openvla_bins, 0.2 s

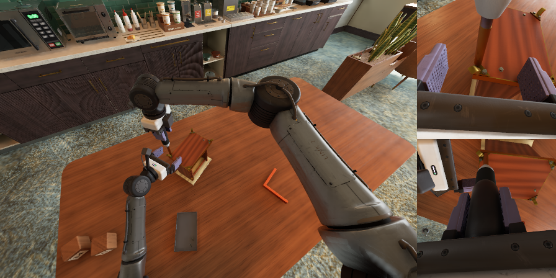R -167 -24 521, -1 59 81, 28 -77 57, 34. L -174 76 627, 48 -53 70, 87 39 -29, 94. Base. Head -27 54. Camera 763, 0 -59 -81

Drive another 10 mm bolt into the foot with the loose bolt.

128 130 129 128 128 128 0 128 128 128 128 128 128 255 128 128 128 128 128
